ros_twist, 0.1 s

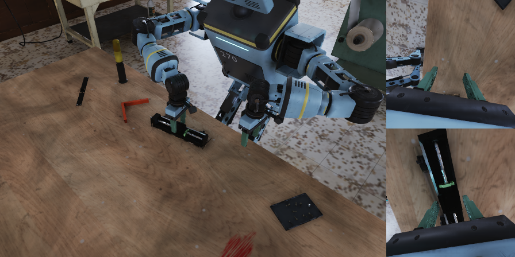R 485 -6 54, 0 0 -100, 98 22 0, 57. L 398 289 121, 0 0 -100, 100 0 0, 61. Base. Camera 1092 660 879, -53 -50 -68, -70 72 1

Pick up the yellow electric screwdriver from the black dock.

right_twist: {linear: {x: -0.003, y: -0.004, z: 0.019}, angular: {x: 0.00, y: 0.00, z: 0.00}}
right_gripper: {position: 0.057}
left_twist: {linear: {x: 0.000, y: 0.000, z: 0.000}, angular: {x: 0.00, y: 0.00, z: 0.00}}
left_gripper: {position: 0.061}
cmd_vel: {linear: {x: 0.000, y: 0.000}, angular: {z: 0.00}}
